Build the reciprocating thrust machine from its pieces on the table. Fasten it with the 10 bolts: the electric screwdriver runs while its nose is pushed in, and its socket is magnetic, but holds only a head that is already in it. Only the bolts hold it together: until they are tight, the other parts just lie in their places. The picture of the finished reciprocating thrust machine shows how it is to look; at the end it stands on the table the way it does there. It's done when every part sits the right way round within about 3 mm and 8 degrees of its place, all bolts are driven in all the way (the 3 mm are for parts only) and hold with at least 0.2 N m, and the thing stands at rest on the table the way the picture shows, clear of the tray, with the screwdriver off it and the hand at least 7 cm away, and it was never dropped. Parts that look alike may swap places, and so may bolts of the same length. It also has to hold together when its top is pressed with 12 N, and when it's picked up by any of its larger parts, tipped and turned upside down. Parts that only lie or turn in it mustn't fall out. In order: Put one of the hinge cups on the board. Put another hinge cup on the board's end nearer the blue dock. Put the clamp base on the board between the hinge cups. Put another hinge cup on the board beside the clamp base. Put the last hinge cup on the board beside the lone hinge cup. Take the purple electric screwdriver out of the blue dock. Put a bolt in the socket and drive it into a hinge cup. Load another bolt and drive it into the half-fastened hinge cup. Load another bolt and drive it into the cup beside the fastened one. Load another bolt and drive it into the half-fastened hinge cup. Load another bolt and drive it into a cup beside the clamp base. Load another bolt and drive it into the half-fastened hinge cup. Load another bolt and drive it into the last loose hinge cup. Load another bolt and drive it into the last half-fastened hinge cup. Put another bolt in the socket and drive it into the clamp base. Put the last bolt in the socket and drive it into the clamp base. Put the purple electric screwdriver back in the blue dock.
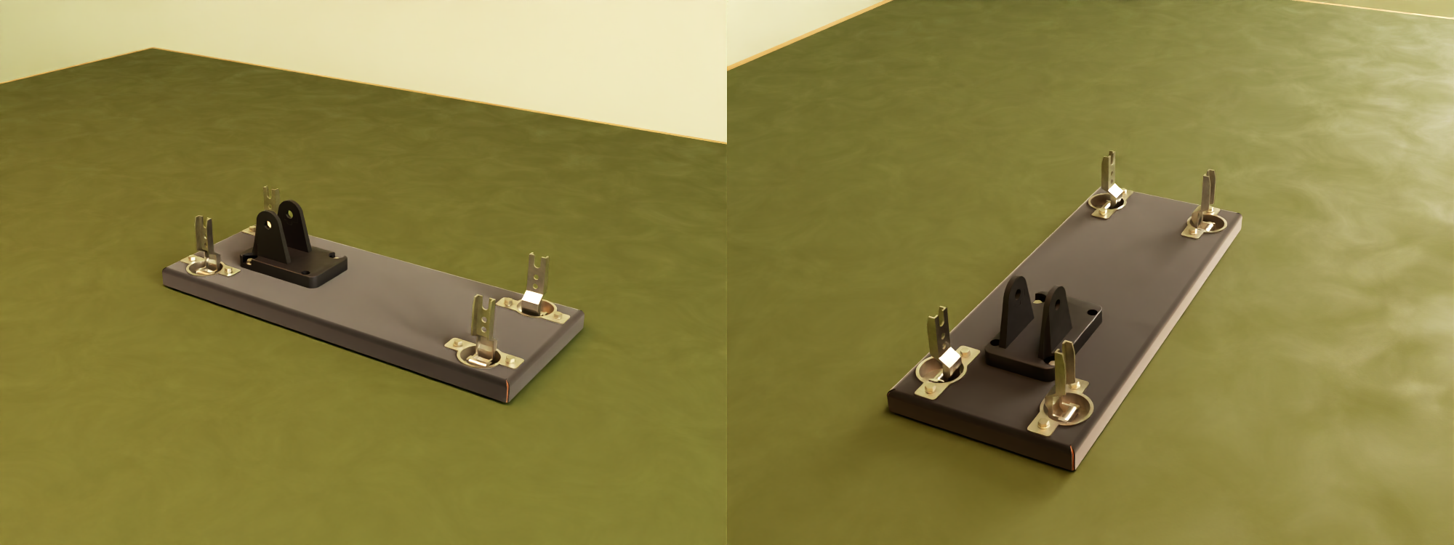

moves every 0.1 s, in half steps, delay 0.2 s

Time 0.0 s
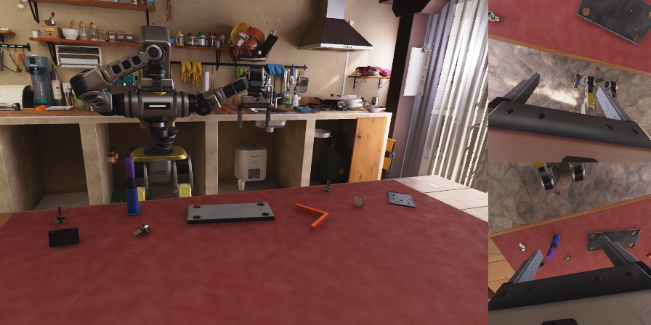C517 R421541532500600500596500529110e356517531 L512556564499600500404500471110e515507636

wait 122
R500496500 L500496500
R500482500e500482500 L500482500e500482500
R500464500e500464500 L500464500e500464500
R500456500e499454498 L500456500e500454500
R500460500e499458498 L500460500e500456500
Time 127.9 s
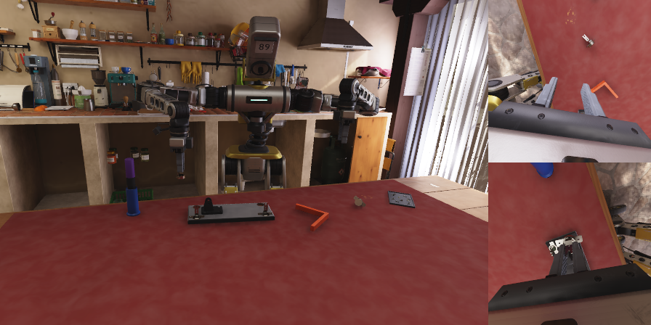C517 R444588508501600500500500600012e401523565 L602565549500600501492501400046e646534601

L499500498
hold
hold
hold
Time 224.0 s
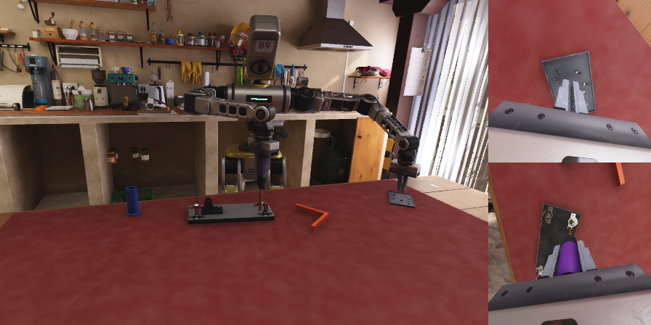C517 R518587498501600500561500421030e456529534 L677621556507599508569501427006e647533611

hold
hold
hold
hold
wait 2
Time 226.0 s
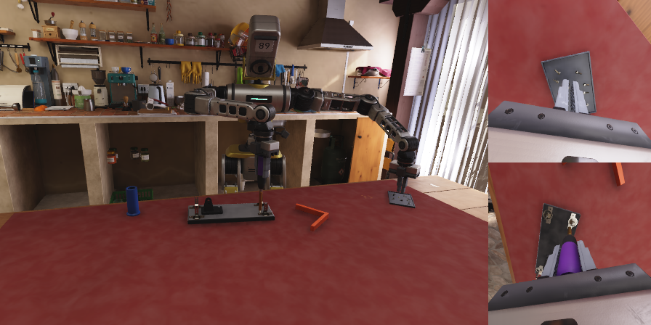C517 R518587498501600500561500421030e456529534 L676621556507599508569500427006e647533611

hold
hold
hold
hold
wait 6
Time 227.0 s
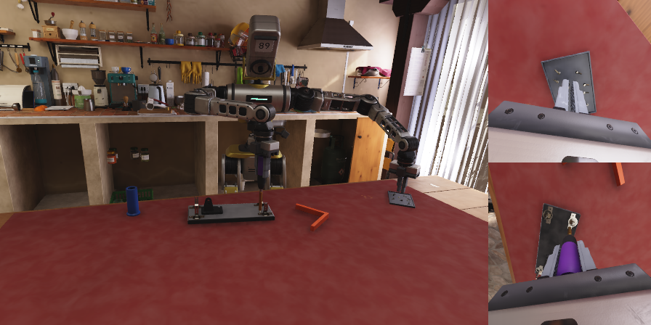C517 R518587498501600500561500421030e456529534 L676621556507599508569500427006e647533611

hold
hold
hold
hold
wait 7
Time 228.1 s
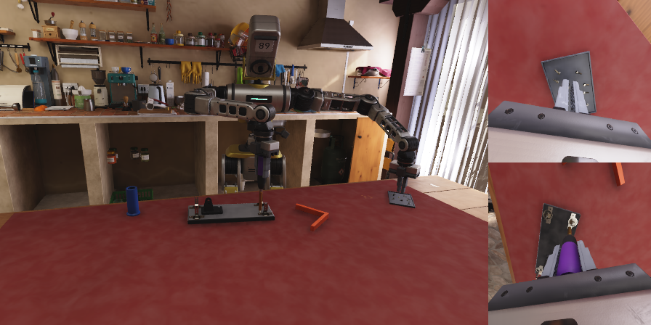C517 R518587498501600500561500421030e456529534 L676621556507599508569500427006e647533611

hold
hold
hold
hold
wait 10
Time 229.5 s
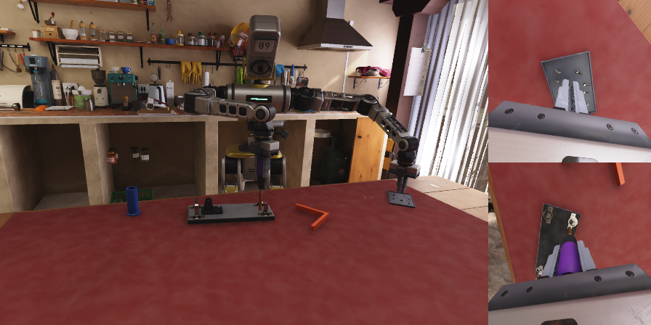C517 R518587498501600500561500421030e456529534 L676621556507599508569500427006e647533611

hold
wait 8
L501502502
R500500500 L501512502500494500500
R499502498 L500524500500488500500
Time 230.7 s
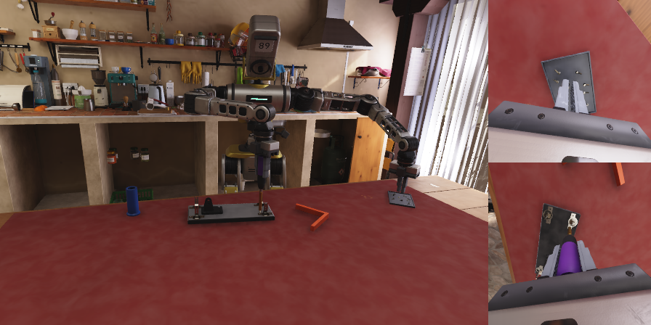C517 R518587498501600500561500421030e456529534 L676621556507599508569500427006e647533611

R499504498 L500524500500490500500
R502504499 L499518498
R502504499 L499514498500498500500
R502504499 L499512498
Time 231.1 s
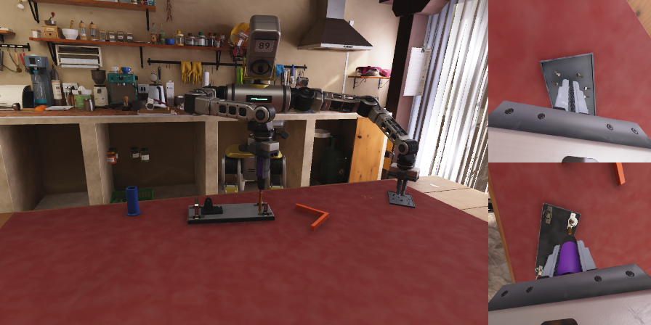C517 R518587497501600500561500421030e456529534 L677625556507599508573501431006e647535609

R500502500 L500508500
hold
hold
hold
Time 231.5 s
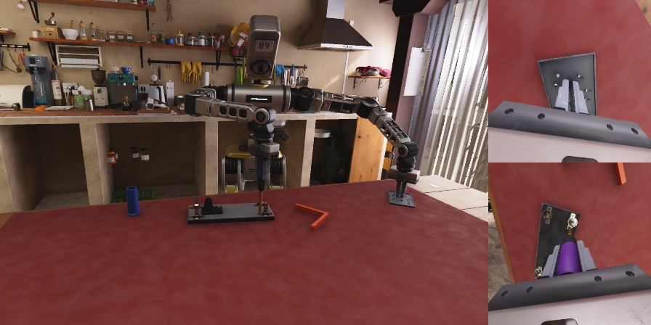C517 R518589497500600500561500421030e456530534 L676627556507599508573501432006e647536608

hold
hold
hold
hold
L500504500500500500500
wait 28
L500504500500500500494
R500502500
R500506500
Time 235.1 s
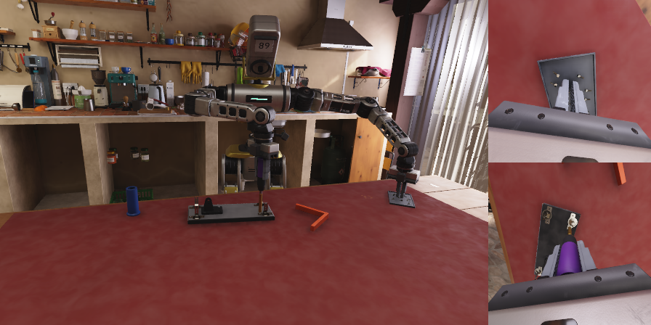C517 R518589497501600500561500421030e456530534 L676627556507599508573500432006e647536608

R500508500
R500508500
R500510500
R500512500
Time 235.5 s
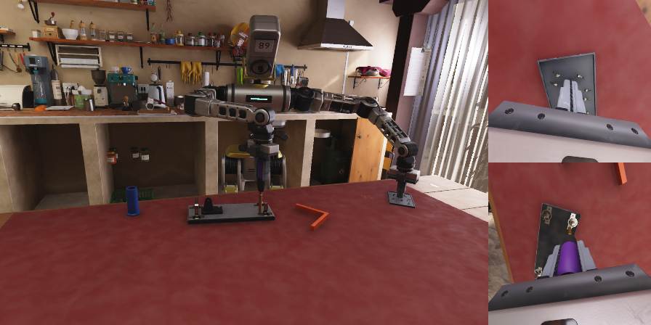C517 R518589497501600500561500421030e456530534 L677627556507599508574500432002e647536608

R500514500
R500514500
R500514500
hold
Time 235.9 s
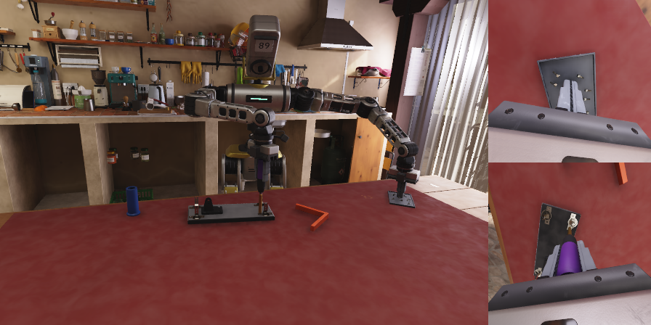C517 R518590497501600500561500421030e456531534 L677627556507599508574500432002e647536608

hold
hold
R502512499
hold
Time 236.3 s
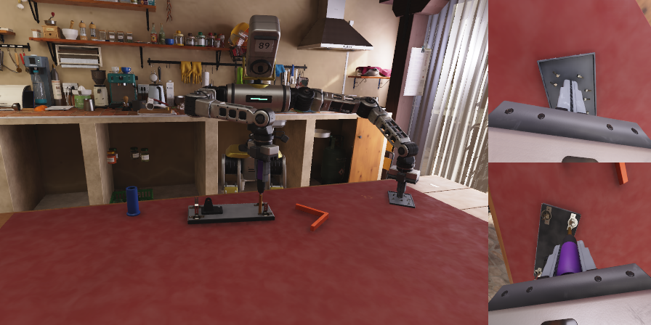C517 R518590497501600500561500421030e456531534 L677627556507599508574500432002e647536608

R500512500
hold
R500512500
hold
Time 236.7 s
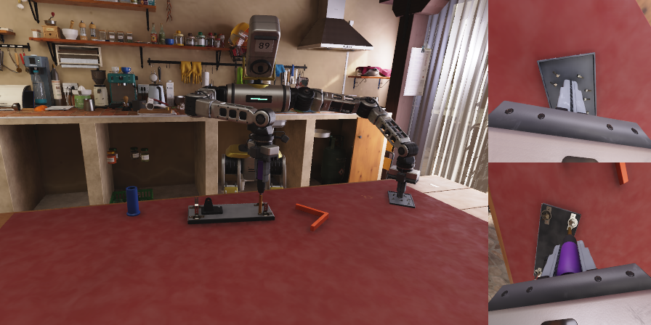C517 R518591497500600500561500421030e456531534 L677627556507599508574500432002e647536608

hold
R500512500
hold
R500512500
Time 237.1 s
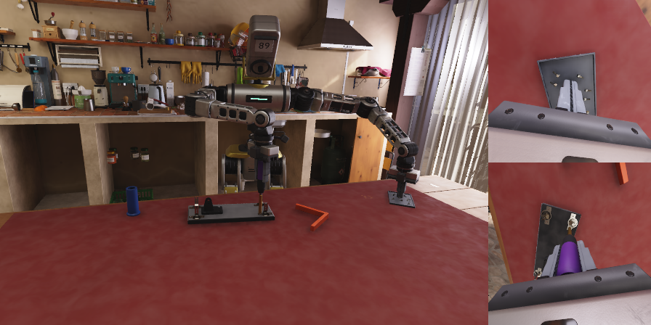C517 R518591497500600500561500421030e456531534 L677627556507599508574500432002e647536608

hold
R500514500
hold
hold
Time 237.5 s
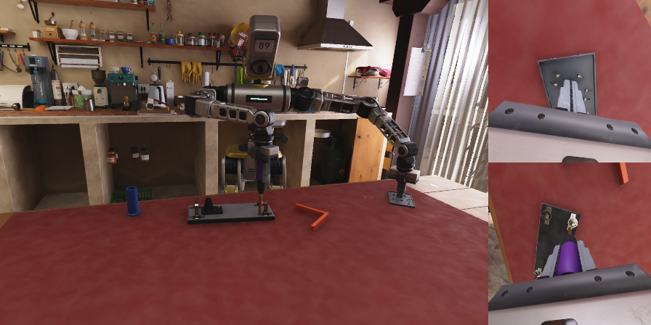C517 R518591497500600500561500421030e456531534 L677627556507599508574500432002e647536608

hold
R500514500
hold
hold
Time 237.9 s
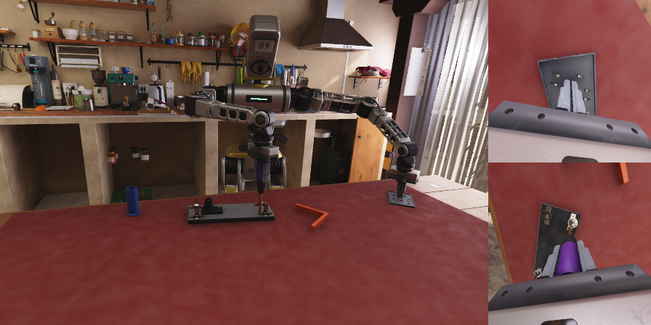C517 R518591497500600500561500421030e456531534 L677627556507599508574500432002e647536608

hold
hold
hold
hold
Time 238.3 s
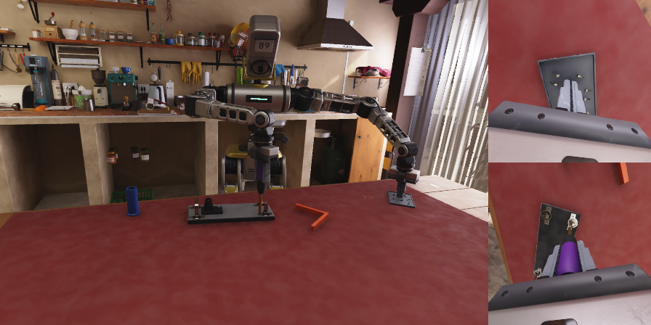C517 R518591497500600500561500421030e456531534 L677627556507599508574500432002e647536608

hold
hold
hold
hold
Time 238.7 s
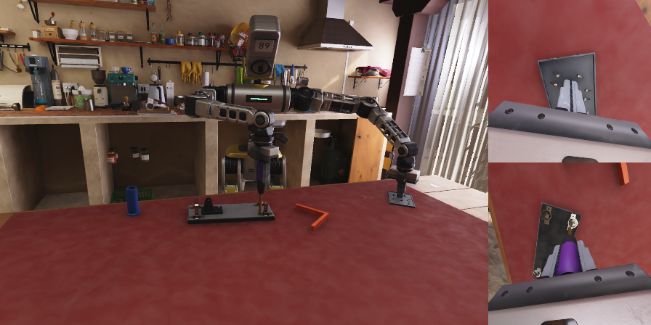C517 R518591497500600500562500421030e456531534 L677627556507599508574500432002e647536608

hold
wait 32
R500510500 L500496500
R500504500 L500480500
R500500507493500500500 L498456497
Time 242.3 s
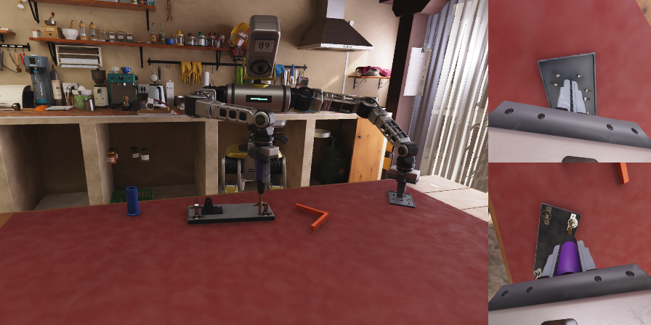C517 R518591497500600500561500421030e456531534 L676627556507599508573500432002e647536608

R500500523479500500500 L494436497501502502500
R498502536469500499500 L476434495502506508500
R498506540467500499500 L446450487505512516500
R497510539467500499500 L417470481507520524500
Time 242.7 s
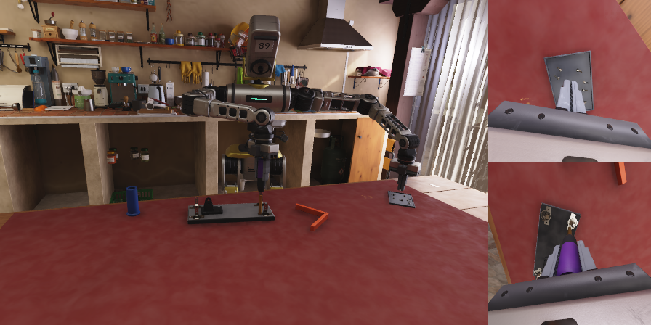C517 R519590501500599490561492422030e453530534 L675616555506599508573501431002e647532611

R497512539467500499500 L399486478507524531500
R496512533474500499500 L393494479506524534500
R498504517488500500500 L391498480503524533500
R499496505 L393498479503522533500e498508473
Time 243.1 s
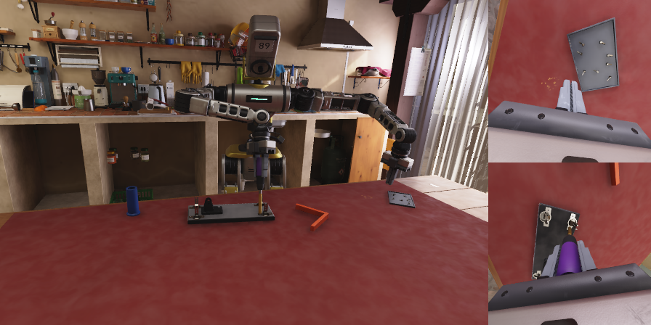C517 R518592509502593463561470427030e447528535 L657610552489599513560517422002e647532611

R499488505 L394498476501522534500
R500480504 L397498474500522535500
R501470502504500500500 L396498477498522536500
R501456502509500499500 L396496477497522534500
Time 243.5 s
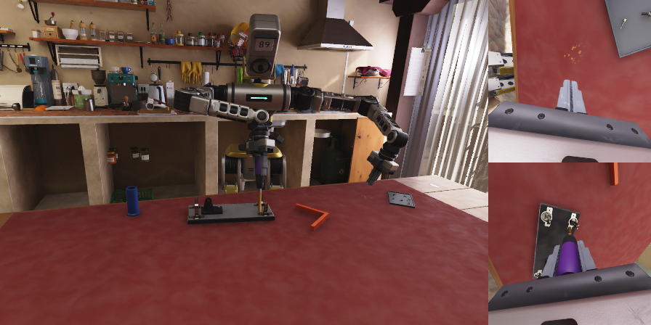C517 R518591511501592462561469427030e446527535 L633610547467593518539531413002e647534606

R500436504513500499500 L395496478494520534500e490518464
R511426515519500501500 L395496478493520536500
R528430537524500502500 L395494478492518535500
R545442557527500503500 L396496480492518535500
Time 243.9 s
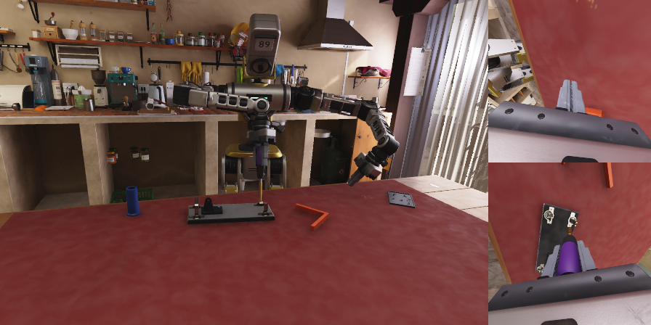C517 R518580512502595469561475425030e445522535 L610609542447582522516535408002e645539598

R554452568529500502500 L396496477489516537500e484530461
R555464570528500500500 L396496477489514537500
R552472558523500500500 L396492477489514537500
R547480537516500500500 L396490480487514538500
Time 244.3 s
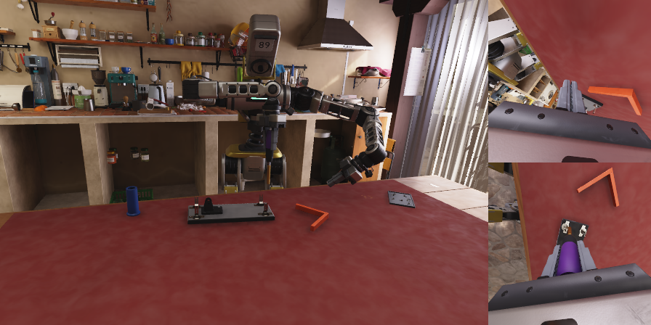C517 R528568524500600490561492422030e454517535 L587608537430567525494530405002e641545590

R539498515 L398492481486512536500
R528508500 L402492479486510536500
R512506497500500500500 L404492478484508537500e461540465
L410494481484506532500
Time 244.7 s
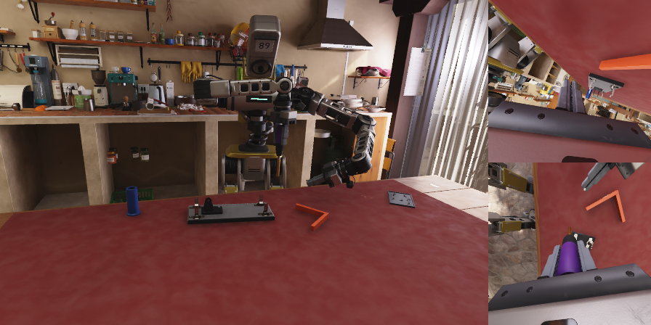C517 R537566531500600500561500421030e465517534 L565606532417549528478517404002e635554582

L424498489488504523500
L440504493493502516500
L456506500
L470506504499500503500
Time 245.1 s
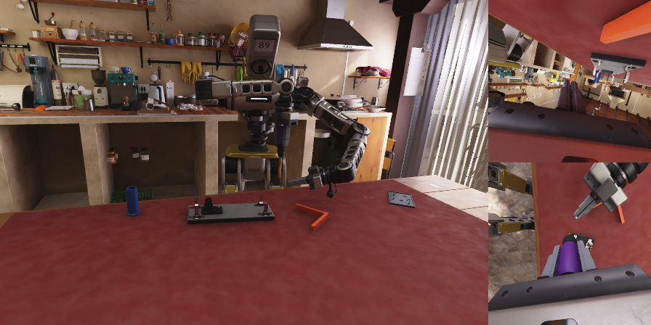C517 R538566531500600500561500421030e466517534 L547605529410532528471502404002e627562575

hold
L498502501
hold
hold
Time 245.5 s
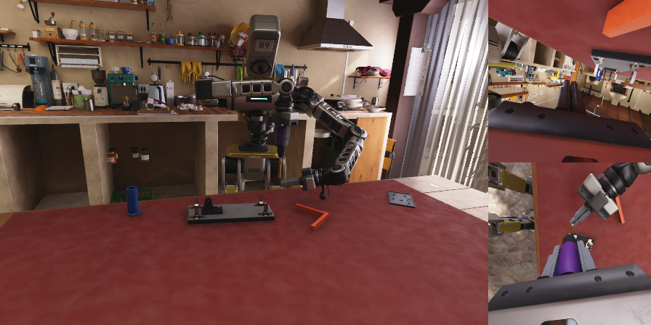C517 R538566531500600500561500421030e466517534 L541606529409530528471500404002e624565574

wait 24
R502498499
R510500497
R517504493
R515506494
R510506497
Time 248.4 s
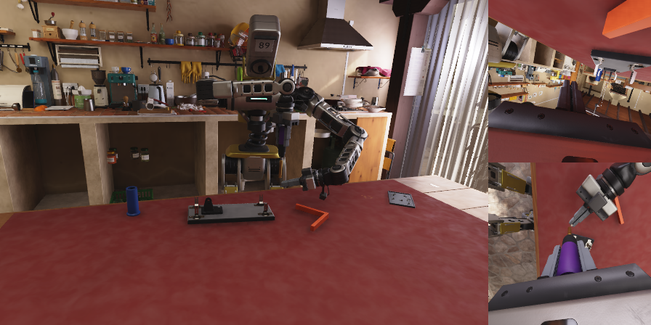C517 R540567530500600500561500421030e467517534 L541606529409531528471501404002e624565574

R506508499
R502508499500504500500
R500506500500538500500
R499502498500580500500
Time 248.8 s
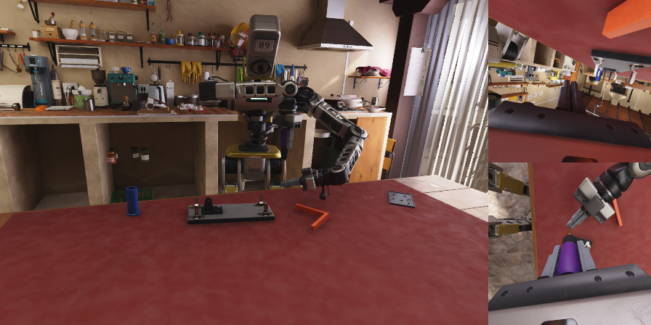C517 R542568529500600500561500421030e470518535 L541606529409531528471501404002e624565574

R500502500500600500500
R500504500500604500500
R500504500500604500500e499486503
R500502500499604498500
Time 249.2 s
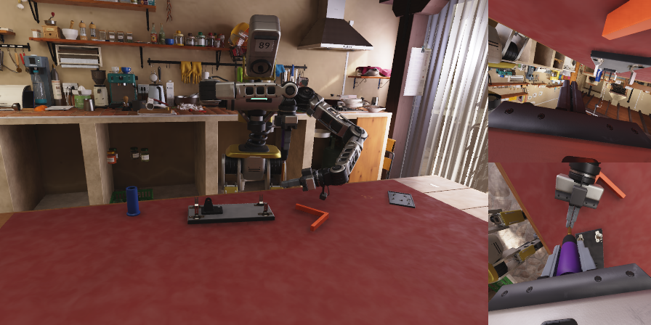C517 R542569529500600500507500400030e470518535 L542606529409531528471501404002e624565574

R501502502499604498500
R500500500498598501500
R500500500500554500500
R500500500500506500500
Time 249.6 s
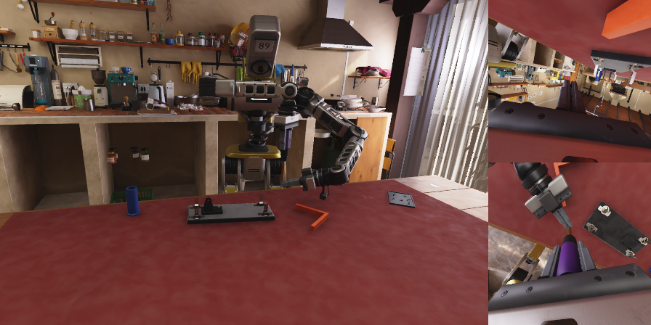C517 R542570529500600500435500424030e469515535 L542606529409531528471501404001e624565574

R500500500500490500500
hold
hold
hold
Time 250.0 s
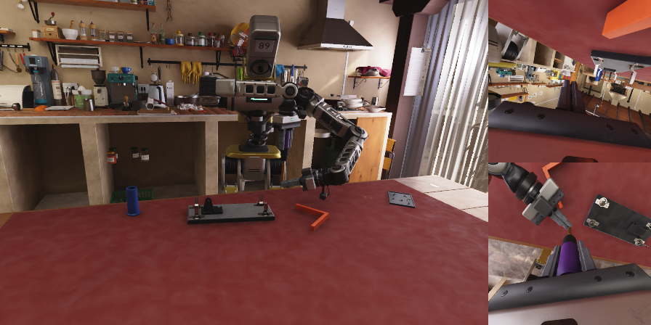C517 R542570529500600501427500431030e470514535 L541606529409531528471501404002e624565574

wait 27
L500500500500500500514
L500500500500500500507
hold
hold
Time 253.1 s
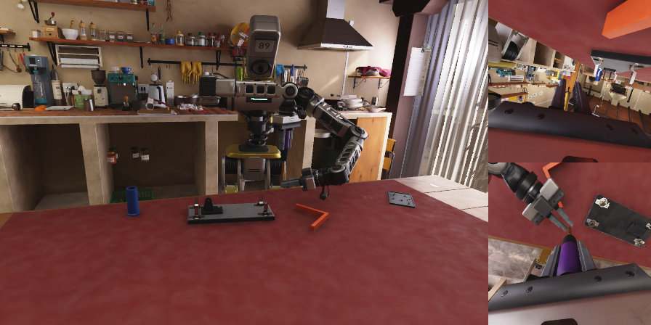C517 R542570529500600501427500431030e470515535 L541606529409531528471501404016e624565574

hold
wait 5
R499492498500496500500 L508500498
R497480495500490500500 L525500492498500501500
R493480483500476500500 L549500492487504501500
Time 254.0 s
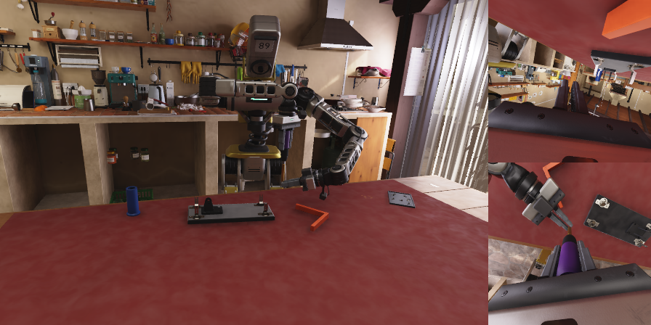C517 R542570529500600501428500431030e470515535 L542606529409531528471501404008e624565574

R484494465500454500500 L572502497467514499500
R477506453500438500500 L590504503445522497500e531472521
R476508451500430500500 L597506511429530497500
R479508452499430498500 L598506517422538497500
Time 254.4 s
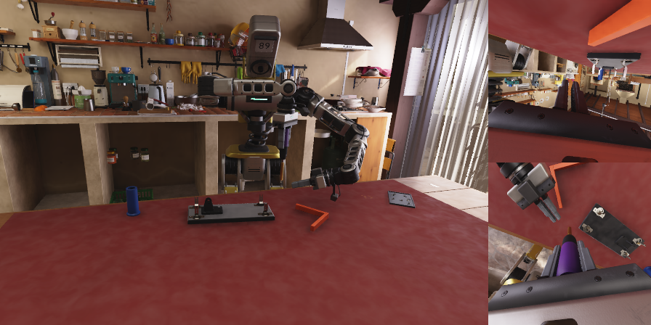C517 R539567524500600501448500415030e468514535 L554606528411536528465484408008e627564576

R479508452499430498500 L601506518421544495500
R479508452500428500500 L601506518423548494500
R481508451498428501500 L599508519425552495500
R481508451498430501500 L599508519428556496500
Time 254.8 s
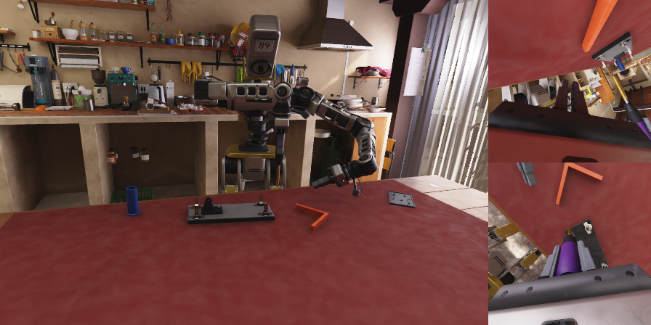C517 R534570513500600500498501400030e465518534 L576608531420554526442440445008e635557583

R478510450500430500500 L600506516430558495500e522468529
R478520455500440500500 L600506516434562494500
R484540468500458500500 L602506519438566492500
R493552483500474500500 L602506519439568491500
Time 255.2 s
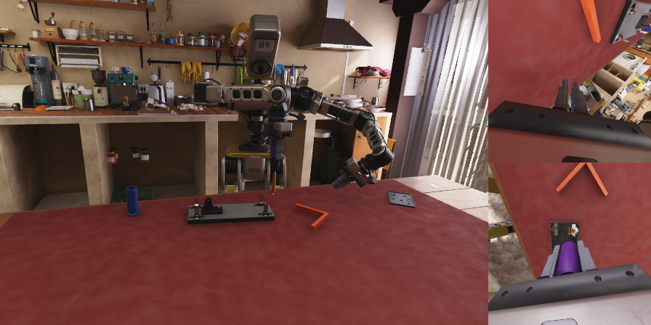C517 R530572502500600500548500412030e465520534 L598609535433570523430429510008e640551591

R499548494 L602502517444570491500
R502538499 L601500515447574489500
R501532502 L601502515452576489500
R501522502 L602506517455578487500
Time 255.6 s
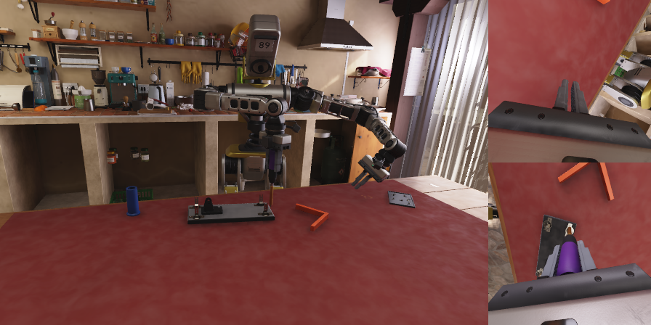C517 R528583499500600500562500421030e465525533 L620610539448583519448452570008e643545597

L603504518458582488500
R500500500 L603502518462584487500
L605504517468584484500
L604506516471584482500
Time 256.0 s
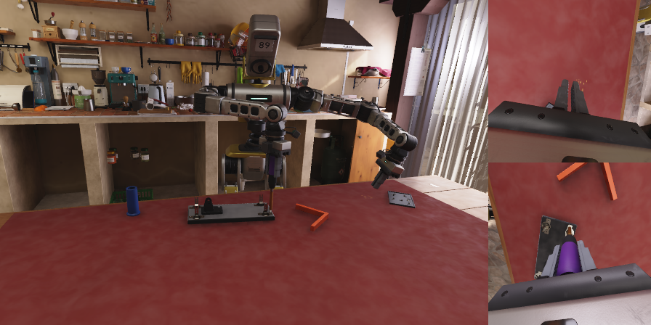C517 R528587499500600500561500421030e465528533 L643611543467593515497484599008e645541602

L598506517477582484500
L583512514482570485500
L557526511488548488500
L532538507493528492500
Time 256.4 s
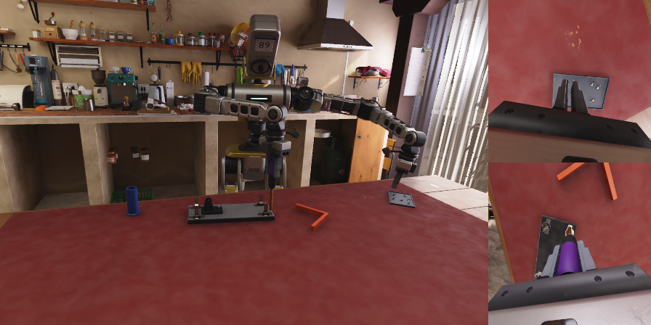C517 R528587499500600500561500421030e465528533 L665612546485598510554500584008e646538605

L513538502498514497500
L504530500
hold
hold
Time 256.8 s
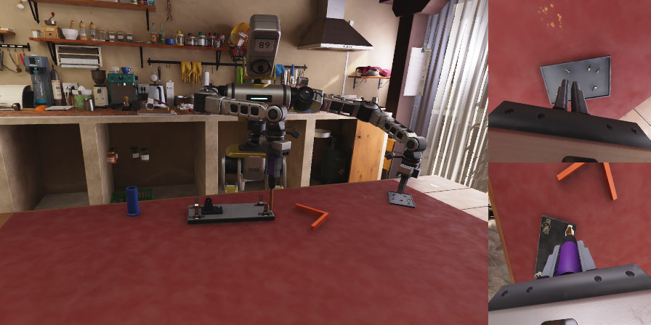C517 R528587499500600500561500421030e465528533 L671620547492599508569500572008e646540604

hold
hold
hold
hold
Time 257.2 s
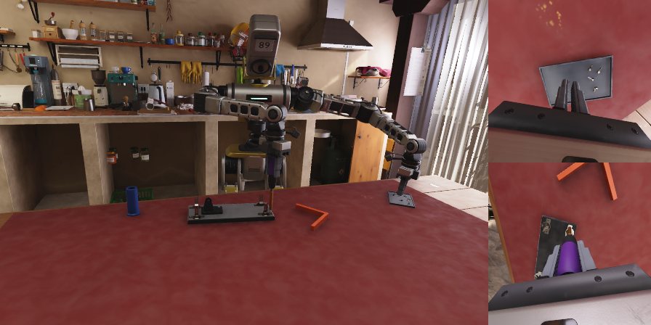C517 R528587499500600500561500421030e465528533 L671621547492599508569500572008e645541604

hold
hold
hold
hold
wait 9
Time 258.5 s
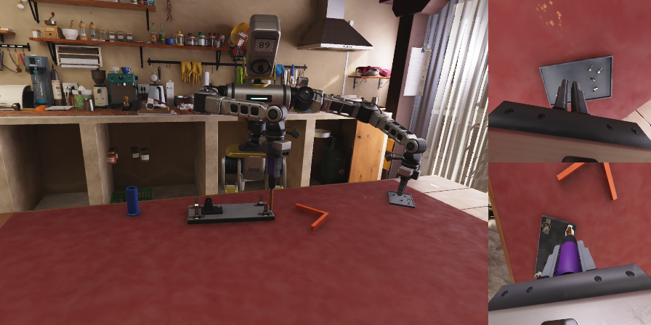C517 R528587499500600500561500421030e465528533 L671621547492599508569500572008e645541604

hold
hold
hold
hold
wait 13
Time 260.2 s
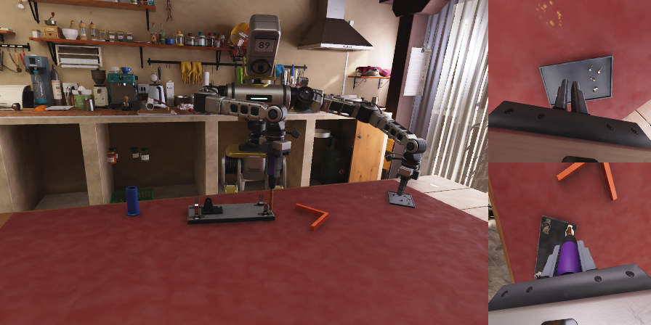C517 R528587499500600500561500421030e465528533 L671621547492599508569500572008e645541604

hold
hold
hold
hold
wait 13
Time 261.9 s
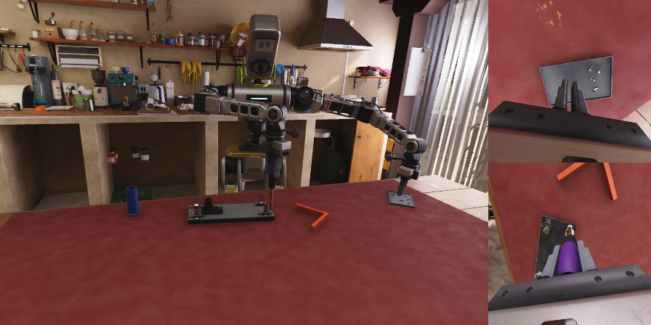C517 R528587499500600500561500421030e465528533 L671621547492599508569500572008e645541604

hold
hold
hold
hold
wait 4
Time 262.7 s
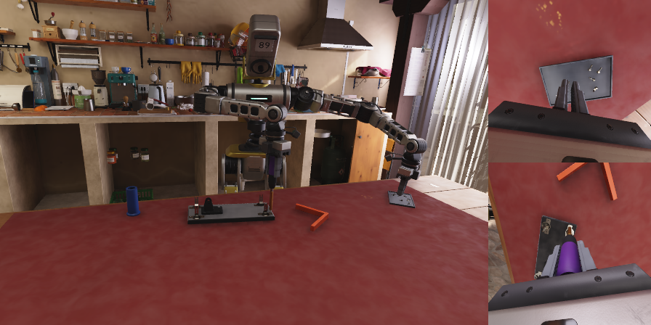C517 R528587499500600500561500421030e465528533 L671621547492599508569500572008e645541604

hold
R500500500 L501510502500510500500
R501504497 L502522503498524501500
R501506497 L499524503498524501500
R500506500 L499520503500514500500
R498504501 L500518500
